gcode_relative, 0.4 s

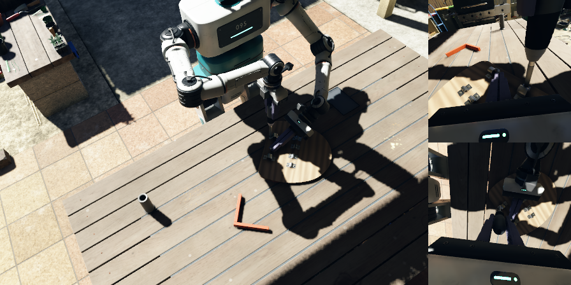R 386 -29 176, 0 0 -100, 100 0 0, 31. L 450 -64 28, -1 -89 -45, -100 1 0, 2. Base. Camera 1113 -584 1287, -54 21 -81, 51 85 -12

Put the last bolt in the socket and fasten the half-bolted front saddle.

T1 G91 G1 X4.4 Y-2.9 Z41.9 A0.1 B0.2 C-4.7 S21.8
T2 G91 G1 X-0.6 Y0.2 Z-0.8 A0.0 B0.0 C0.0 S0.0
